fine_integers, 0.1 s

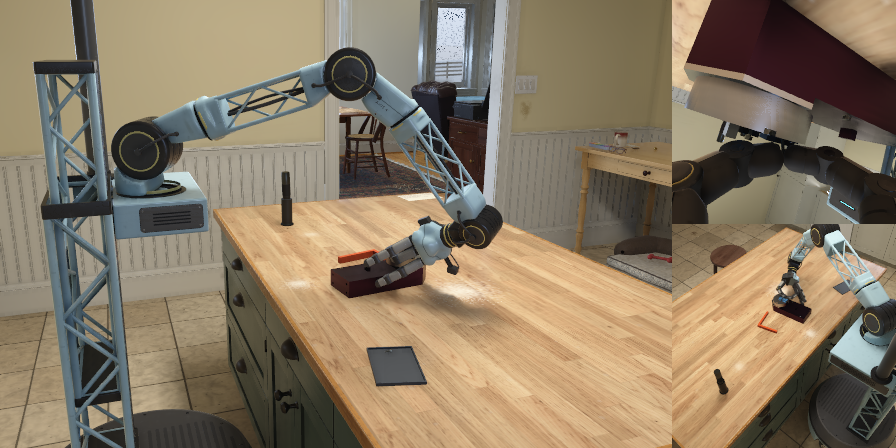R 669 -84 849, -39 81 -43, -81 -53 -25, 0, tips 0 -13 157, 30 113 166, 0 9 160, -30 114 166. Camera -14 -1526 1362, 32 91 -26, 94 -33 0
66879,-8422,84876,-20070,8943,10576,0,0,-1267,15734,3034,11296,16572,0,940,15998,-3034,11404,16572

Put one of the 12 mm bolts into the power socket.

66885,-8424,84916,-20071,8944,10577,0,0,-1153,15666,3034,11301,16566,0,767,15906,-3034,11398,16578
